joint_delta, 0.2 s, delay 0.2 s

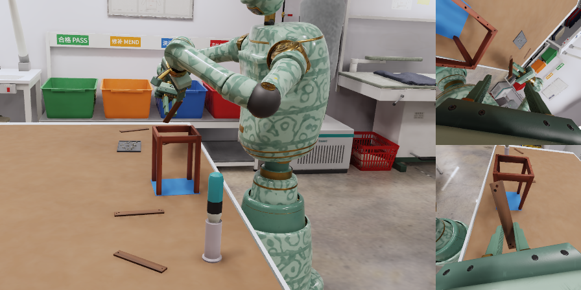R joints 75 52 -82 119 -95 50 -66, 416 -58 197, 2 77 -64, 95 18 25, 22. L joints 67 59 -46 115 -89 86 50, 430 154 324, -2 -77 -63, 43 -58 69, 70. Torso joints 312. Base. Camera 604 1670 588, -20 -94 -28, -98 20 5

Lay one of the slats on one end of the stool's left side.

R334451714450804421054494 L298405599532667245619489 B500500500
